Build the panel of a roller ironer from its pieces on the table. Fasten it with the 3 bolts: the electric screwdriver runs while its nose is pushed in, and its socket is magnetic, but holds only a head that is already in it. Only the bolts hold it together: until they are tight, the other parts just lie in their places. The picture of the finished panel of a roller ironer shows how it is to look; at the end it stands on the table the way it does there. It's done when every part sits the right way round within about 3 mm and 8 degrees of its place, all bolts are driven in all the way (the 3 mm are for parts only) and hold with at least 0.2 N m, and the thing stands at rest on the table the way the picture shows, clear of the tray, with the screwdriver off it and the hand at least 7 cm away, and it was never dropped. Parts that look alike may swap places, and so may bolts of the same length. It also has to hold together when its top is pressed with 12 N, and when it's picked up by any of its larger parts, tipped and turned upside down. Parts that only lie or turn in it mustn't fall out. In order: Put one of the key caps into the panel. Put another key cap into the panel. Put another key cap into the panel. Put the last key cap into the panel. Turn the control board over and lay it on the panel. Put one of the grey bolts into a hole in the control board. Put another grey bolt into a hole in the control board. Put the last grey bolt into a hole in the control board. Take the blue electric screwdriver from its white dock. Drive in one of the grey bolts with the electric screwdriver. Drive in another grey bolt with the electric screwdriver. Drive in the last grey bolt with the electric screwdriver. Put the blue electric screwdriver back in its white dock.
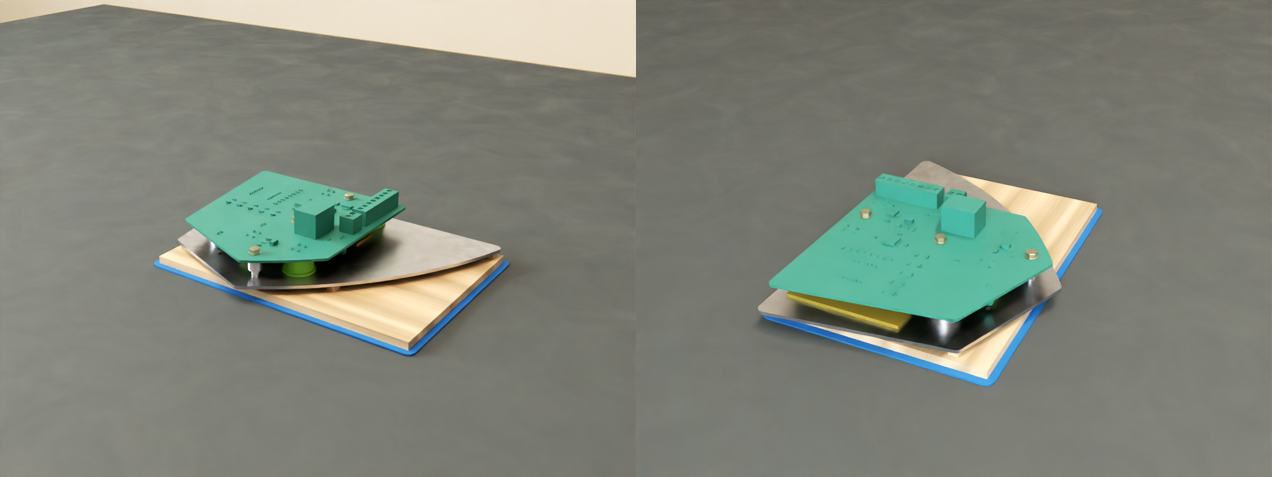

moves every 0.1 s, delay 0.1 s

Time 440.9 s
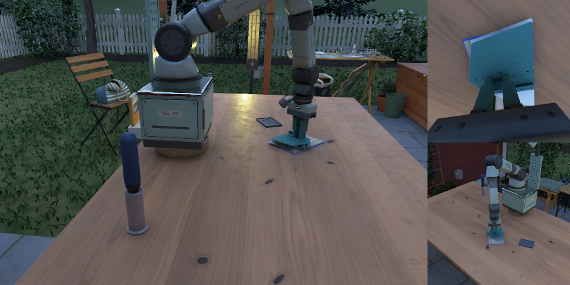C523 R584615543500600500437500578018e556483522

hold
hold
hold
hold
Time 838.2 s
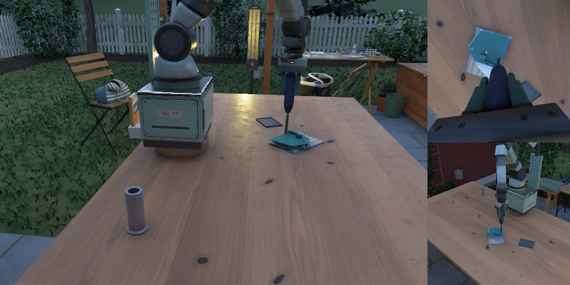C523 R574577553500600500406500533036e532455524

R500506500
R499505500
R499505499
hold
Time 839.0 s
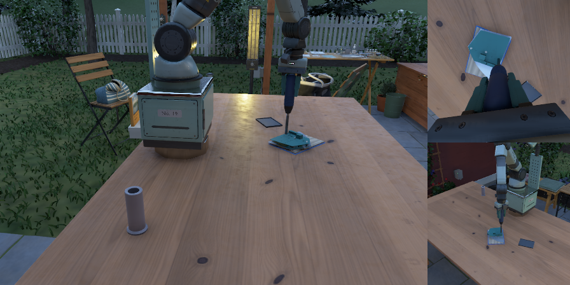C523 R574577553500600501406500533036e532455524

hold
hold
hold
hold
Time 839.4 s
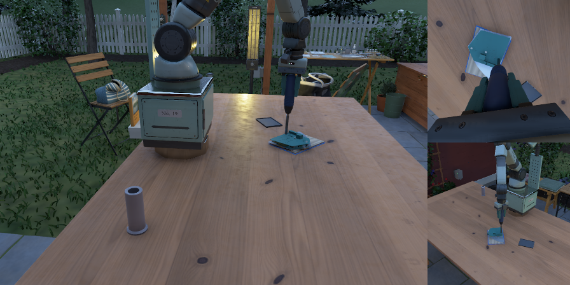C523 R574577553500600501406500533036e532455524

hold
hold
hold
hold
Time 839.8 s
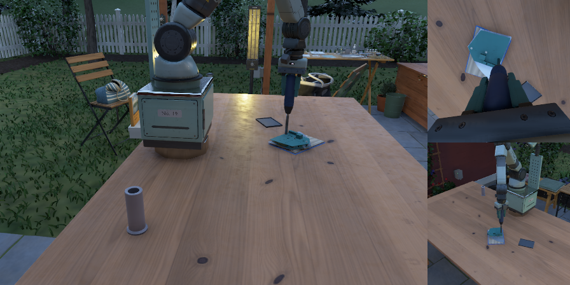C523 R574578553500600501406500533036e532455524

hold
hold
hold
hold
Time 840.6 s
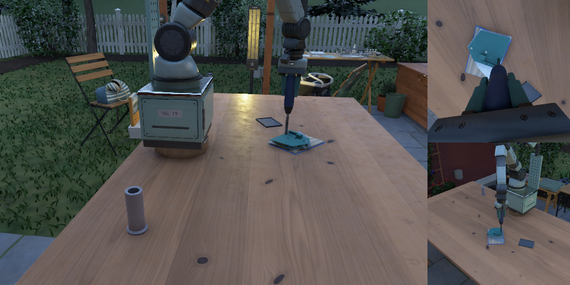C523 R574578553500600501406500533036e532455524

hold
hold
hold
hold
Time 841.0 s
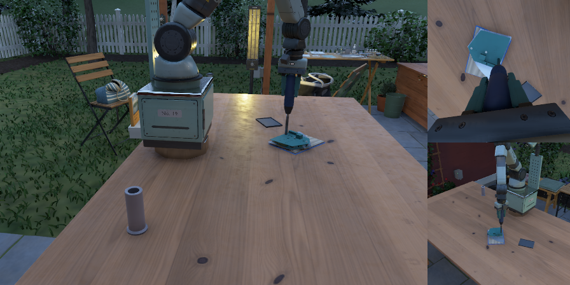C523 R574578553500600501406500533036e532455524

hold
hold
hold
hold
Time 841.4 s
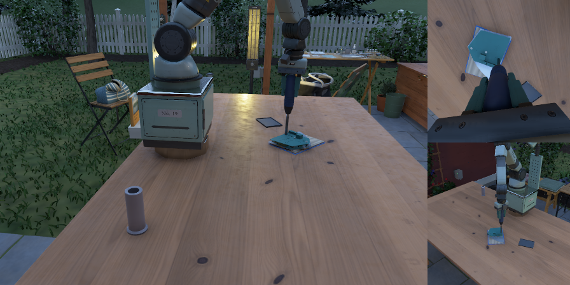C523 R574578553500600501406500533036e532455524

hold
hold
hold
hold
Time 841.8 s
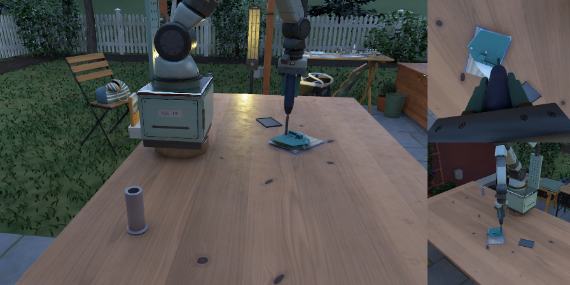C523 R574578553500600501405500533036e533455524

hold
hold
hold
hold
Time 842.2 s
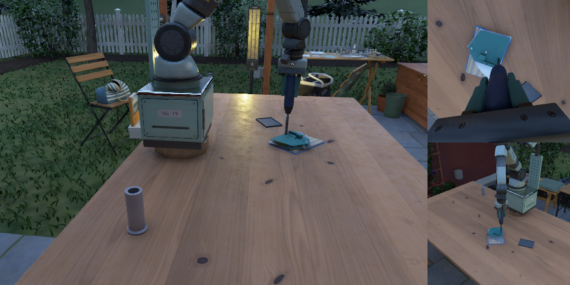C523 R574578553500600501406500533036e533455524

hold
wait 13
R499501500
R499500500
R499500500
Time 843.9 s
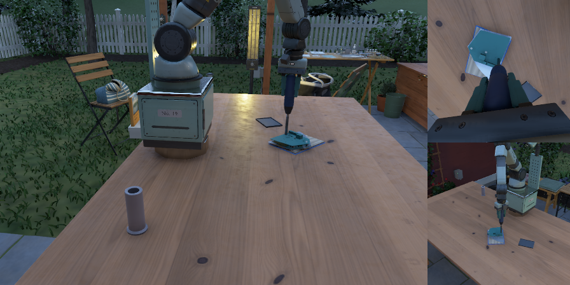C523 R574578553500600501406500533036e532455524

R499500500
R500500500500498500500
R500500500500497500500
R500500500500497500500
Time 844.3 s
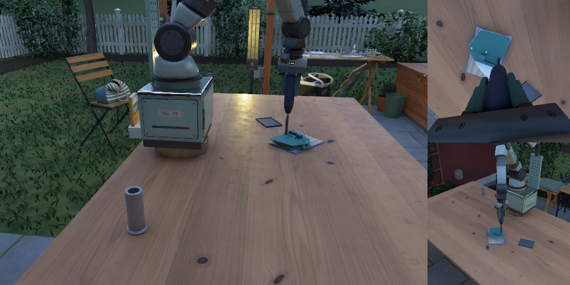C523 R574577553500600501405500532036e532455524

R500500499500497500500
hold
R500499499
hold
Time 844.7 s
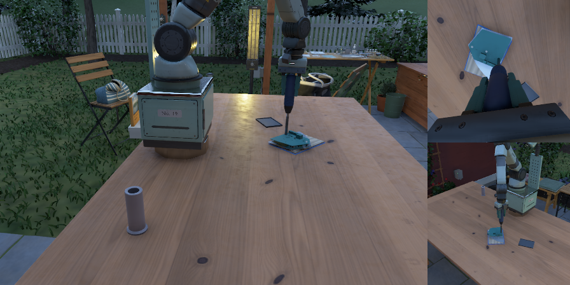C523 R574577553500600501404500528036e532455523

R500498500499499500500
hold
R501497500
hold
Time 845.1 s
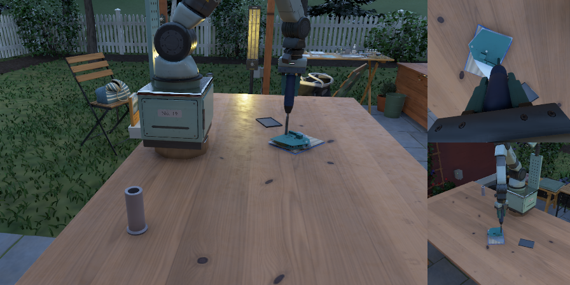C523 R574577553500600501404500527036e532455523

R500496499
hold
hold
hold
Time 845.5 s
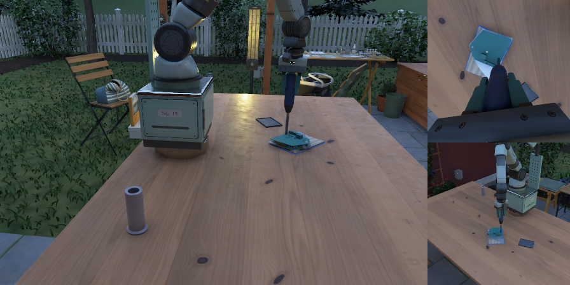C523 R574576553500600500404500528036e532455523

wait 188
R500497500
R500493501
R502489499
R504486496
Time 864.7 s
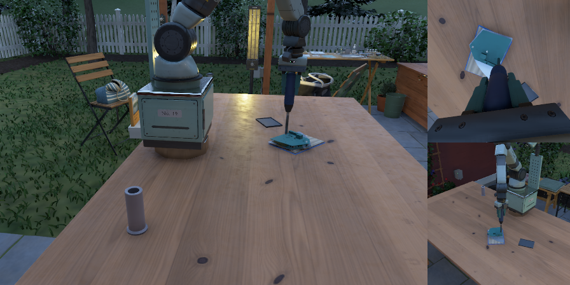C523 R574575553500600500404500528036e531454523

R508488491
R513493484
R515497481
R513499483
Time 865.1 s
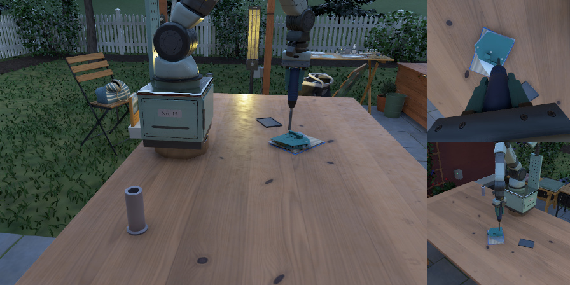C523 R578571549500600500404500527036e529453520

R508499490
hold
hold
hold
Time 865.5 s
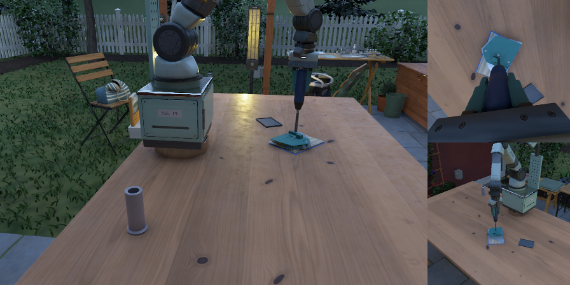C523 R581571544500600500404500527036e531454518

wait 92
R499500498
R498502496
R498504494
R498506495
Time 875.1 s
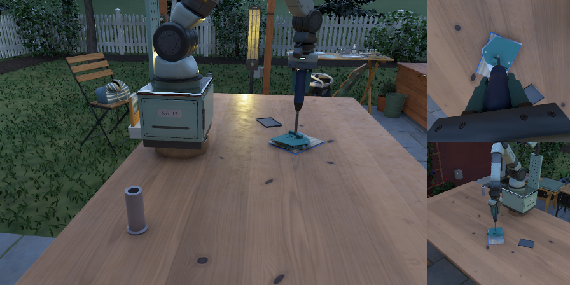C523 R581572544500600500404500527036e531454517

R499507496
R500506498
R500504500
R500503500
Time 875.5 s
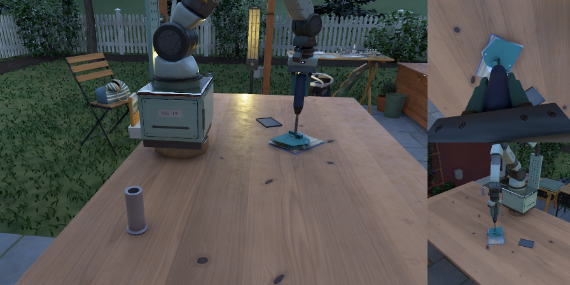C523 R581575542500600500404500528036e532456517

hold
R501500500
hold
R502499501
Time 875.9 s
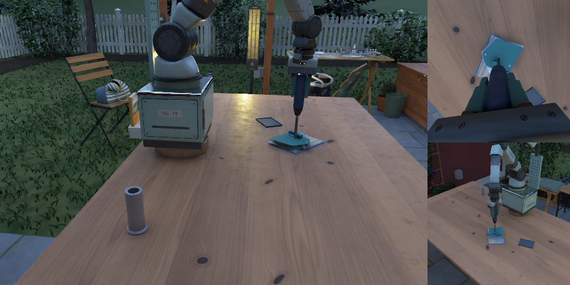C523 R581576542500600500404500527036e533456517

R502499501
R502499502
hold
hold
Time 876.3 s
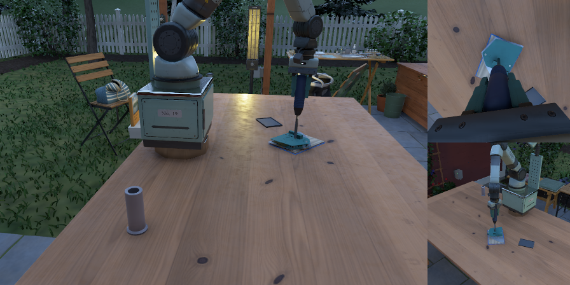C523 R581576542499600500404499528036e533457517

R501500500
R500500500
R500502500
R500503500
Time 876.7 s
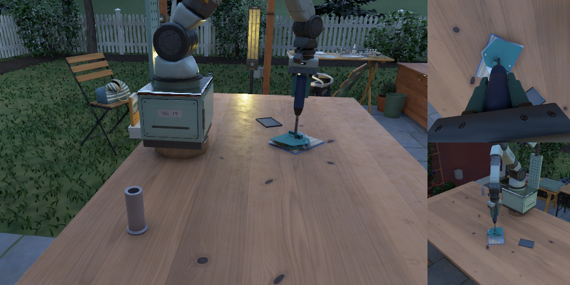C523 R581576542499600500404499528036e533457517

R501504499
R501504499
R501505499
R500506500
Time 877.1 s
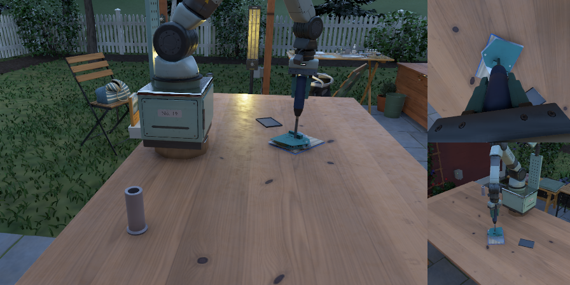C523 R581577542499600500404499527036e534457517

R500506500
R500506500
hold
hold
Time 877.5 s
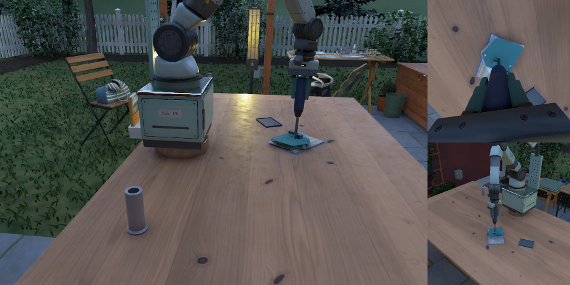C523 R581577543499600500404499527036e534457517

hold
hold
hold
hold
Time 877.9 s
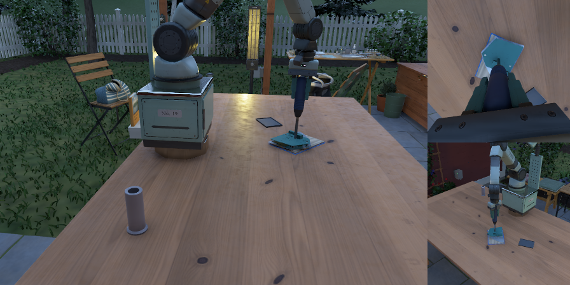C523 R581578542499600500404499527036e534457517

hold
hold
hold
hold
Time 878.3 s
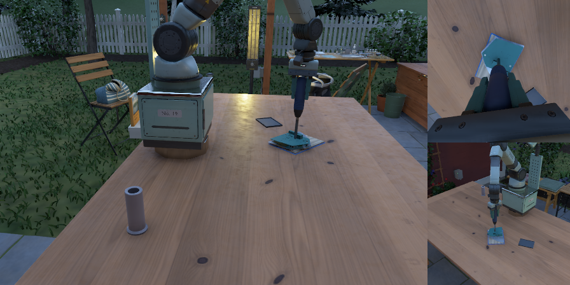C523 R581578543499600500404499527036e534458517

hold
hold
hold
hold
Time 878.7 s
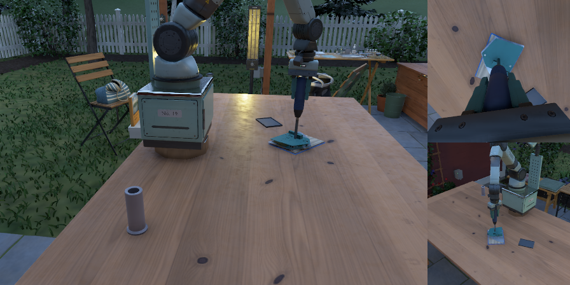C523 R581578542499600500404499527036e535458517

hold
hold
hold
hold
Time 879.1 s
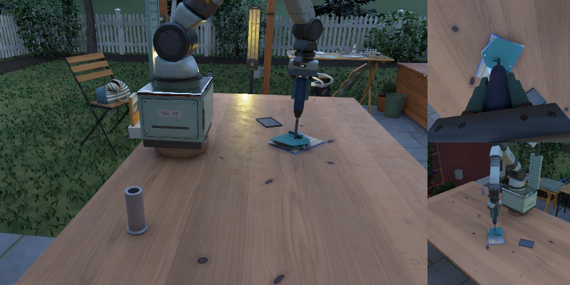C523 R581578542499600500404499527036e535458517

hold
hold
hold
hold
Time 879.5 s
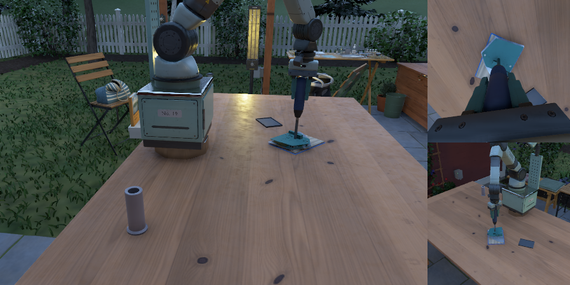C523 R581578542499600500404499527036e535458517

hold
hold
hold
hold
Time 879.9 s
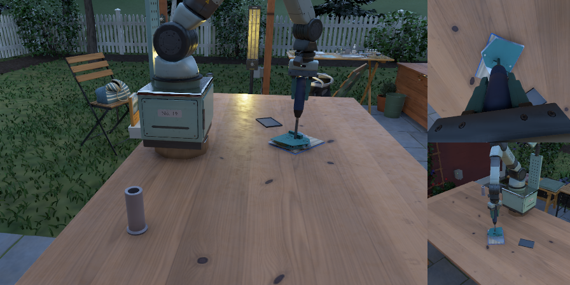C523 R581578543499600500404499527036e535458517

hold
hold
hold
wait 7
R500501499
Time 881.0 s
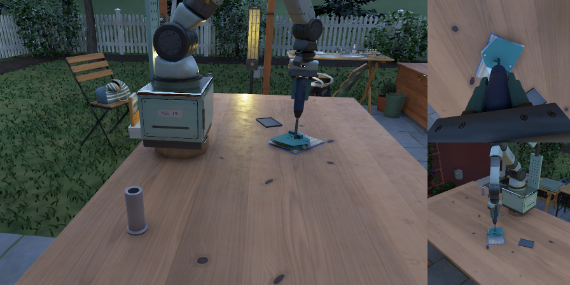C523 R581578543499600500404499527036e535458517

R499500500
R499500500
R499500500
R500500500500499500500
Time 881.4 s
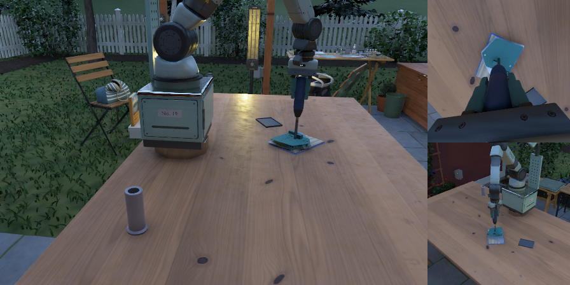C523 R581577543500600500404500527036e534457518

R500500500500498500500
R500500500500497500500
R500500499501496500500
R500499499
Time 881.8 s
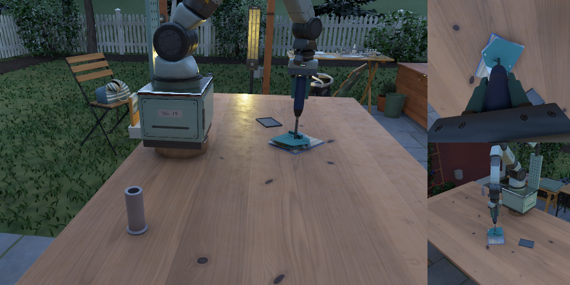C523 R581577543500600500403500524036e534457517

hold
hold
R500498500
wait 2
R501497500
R500496500
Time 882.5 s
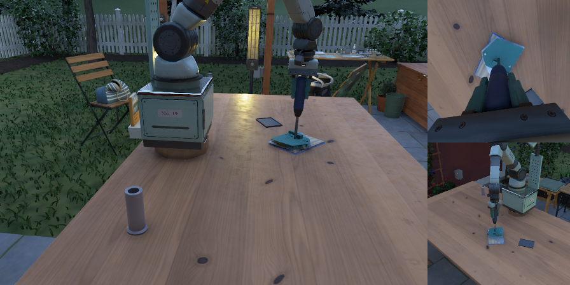C523 R581577542500600501403500523036e534457517

hold
R499497501
hold
R500498500
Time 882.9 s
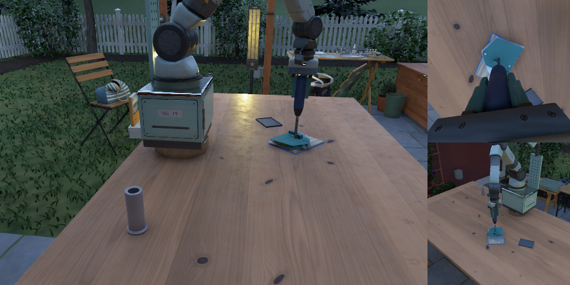C523 R581576542500600501403499523036e533457516

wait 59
R500498500
R500494500
R501490499
R506486496
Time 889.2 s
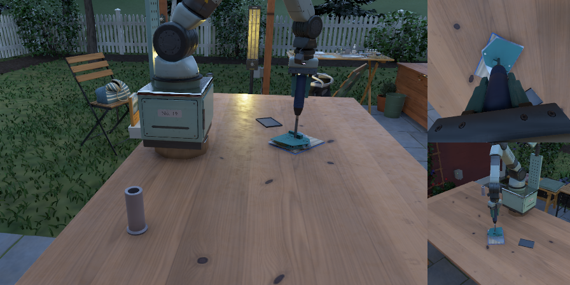C523 R581575542499600501403499523036e533456516

R512487492
R518491488
R520496486
R517499488
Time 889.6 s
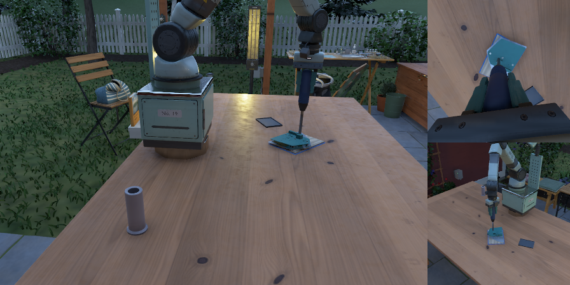C523 R585571539499600501403499523036e532456514

R512499492
hold
hold
R500499500
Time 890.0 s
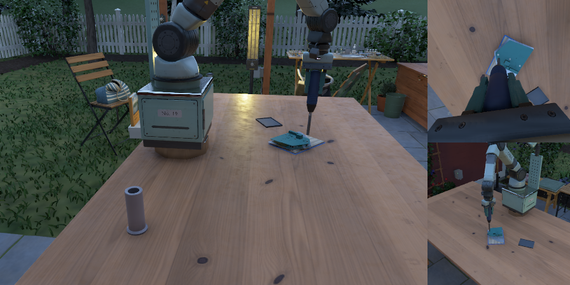C523 R591571536499600501403499523036e534458512

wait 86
R500500499
R499501497
R498503495
R498505494
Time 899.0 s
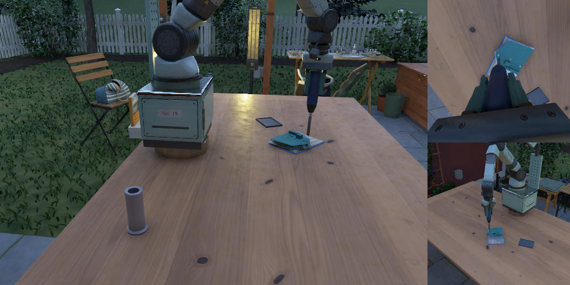C523 R591571535500600501403499523036e534458512

R499506495
R499506497
R500505499
R500504500
